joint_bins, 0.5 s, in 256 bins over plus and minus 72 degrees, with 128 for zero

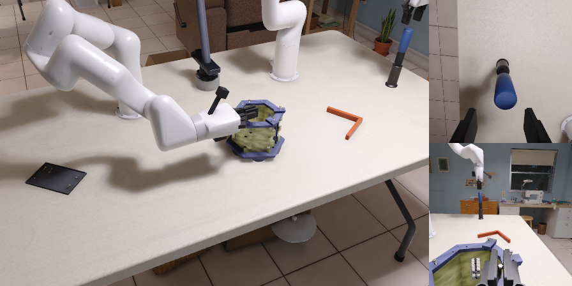R joints 118 -56 -111 133 62 48 -149, 477 -76 934, 1 100 4, 100 -1 2, 6. L joints -5 -11 -48 115 -8 72 -44, 305 697 1045, 0 0 -100, 10 -99 0, 56. Camera 1307 -567 1572, -72 33 -62, 42 91 0

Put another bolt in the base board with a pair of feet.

128 127 128 128 128 128 128 0 128 128 128 128 128 128 128 159
